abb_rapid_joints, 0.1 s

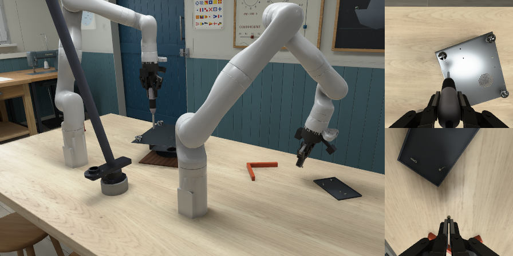R joints -40 41 -6 93 -11 55 -50, 465 -541 85, 1 28 -96, -100 4 0, 2. L joints 5 12 -28 99 5 71 -35, 382 152 289, 0 0 -100, 0 -100 0, 31. Camera -679 -907 599, 75 58 -31, 61 -79 -2
T_ROB_R: MoveAbsJ [-40.5,41.5,-6.2,93.5,-11.4,54.8,-49.6], vmax, fine, tool0;
T_ROB_R: g_MoveTo 2.1;
T_ROB_L: MoveAbsJ [5.3,11.5,-28.1,98.7,5.5,71.1,-34.9], vmax, fine, tool0;
T_ROB_L: g_MoveTo 31.1;

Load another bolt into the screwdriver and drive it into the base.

T_ROB_R: MoveAbsJ [-43.9,41.4,-12.6,95.1,-12.2,56.2,-37.4], vmax, fine, tool0;
T_ROB_R: g_MoveTo 1.2;
T_ROB_L: MoveAbsJ [5.7,11.6,-28.2,98.6,5.7,71.3,-35.3], vmax, fine, tool0;
T_ROB_L: g_MoveTo 21.3;
